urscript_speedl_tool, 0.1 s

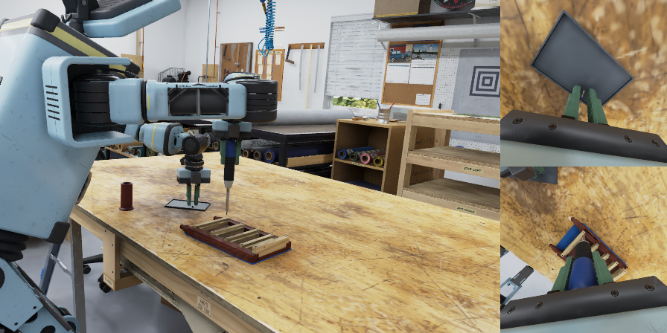R -47 230 1266, 0 100 0, 98 0 22, 32. L -179 422 1450, -1 100 1, 94 0 33, 14. Base. Camera 447, 1 19 98, 100 -6 0

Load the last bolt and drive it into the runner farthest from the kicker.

speedl(in_tool([0.000, 0.000, 0.000, 0.00, 0.00, 0.00]), a=5) # right
rq_move(255) # right
speedl(in_tool([0.003, 0.003, 0.023, 0.00, 0.00, 0.00]), a=5) # left
rq_move(222) # left
set_base([0.000, 0.000, 0.00])
